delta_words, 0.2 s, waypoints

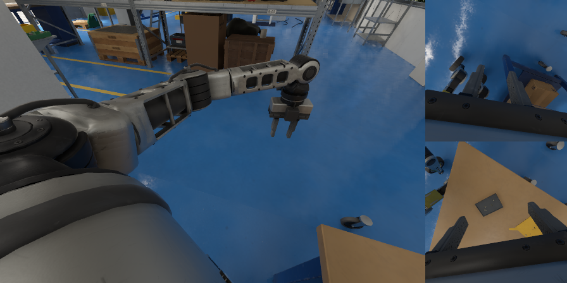R 473 234 23, 0 100 0, 92 0 40, 108. L 234 367 405, 2 100 -8, 99 -3 -16, 42. Base. Head 42 45. Camera 501, 0 71 71, 100 0 0

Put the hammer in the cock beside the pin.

R right 3 near 11 cw 1 L right 11 near 6 cw 2 B500500509 E499500
